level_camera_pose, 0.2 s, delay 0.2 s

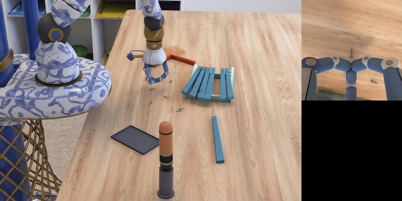R 12 874 1731, 0 100 0, 38 0 93, 2, tips 0 -11 131, 7 3 130, -7 3 130. Base. Camera 903, 0 48 88, 100 0 0
R503718683500600500538500593002t500500500i500500500m500500500 B500500500

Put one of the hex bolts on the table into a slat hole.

R503719683500600500538500593009t500498502i504504503m496503503
